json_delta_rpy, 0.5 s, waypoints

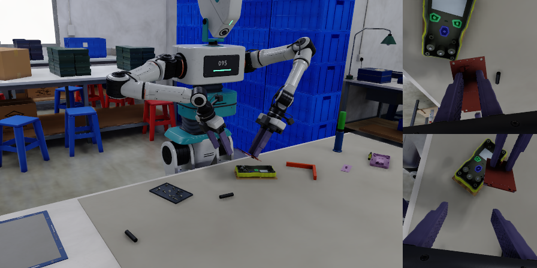R 363 -147 911, 0 48 -88, 100 0 0, 78. L 419 -25 887, -6 -53 -85, 99 -11 -1, 23. Base. Camera 1413 -984 1401, -78 54 -31, 56 83 3

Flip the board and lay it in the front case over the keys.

{"right": {"position": {"x": -22.8, "y": -37.1, "z": 3.8}, "rotation": {"roll": -20.0, "pitch": -0.1, "yaw": -0.3}}, "left": {"position": {"x": -3.3, "y": 3.0, "z": -6.5}, "rotation": {"roll": 12.0, "pitch": -1.5, "yaw": 22.8}, "grip": 0.16}, "base": {"forward": -0.1, "left": 0.0, "turn_left": 0.0}}
